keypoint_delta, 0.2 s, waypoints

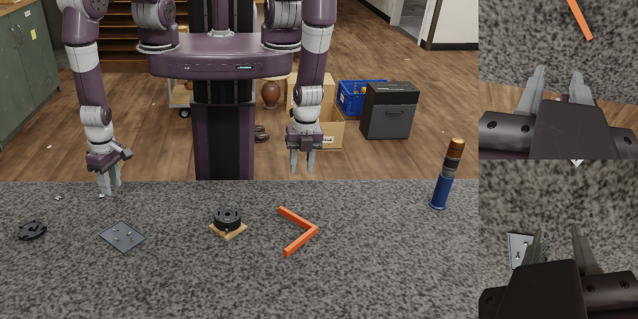R -364 658 923, 0 100 0, 34 0 94, 36. L 174 614 951, 0 100 0, -100 0 -1, 36. Base. Camera 748, 0 53 85, 100 0 0

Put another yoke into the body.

R452503511495500501500500499 L500500500 B500500500
